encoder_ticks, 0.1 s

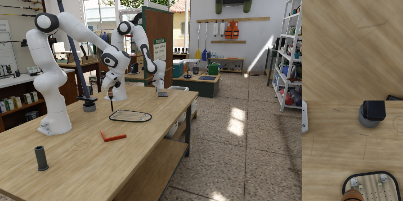R joints 19 -11 23 144 26 74 27, 277 -74 234, -54 0 -84, -1 100 1, 33. L joints -11 4 -5 157 12 28 17, 408 460 87, -12 -13 -98, -70 72 -1, 8. Camera 1134 -1221 605, -40 86 -32, 91 42 -2
2269,1922,2307,3690,2341,2885,2351,33,1922,2099,1988,3833,2182,2365,2239,8

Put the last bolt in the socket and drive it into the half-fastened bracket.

2268,1922,2307,3689,2341,2887,2351,23,1886,2130,1949,3826,2130,2294,2171,9
